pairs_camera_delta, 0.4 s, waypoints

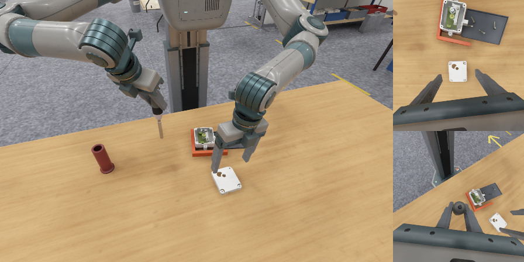R -121 -85 633, 22 32 92, 90 31 -32, 32. L 106 97 627, -9 70 70, 91 -24 35, 104. Base. Camera 589, 0 -73 -69

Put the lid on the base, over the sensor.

R: position x=+0 y=+0 z=-1 grip=-10 | L: position x=-1 y=+35 z=+2 rotation rx=-0.8 ry=+7.7 rz=+1.5 | base forward=+0 left=+0 turn_left=+0.0
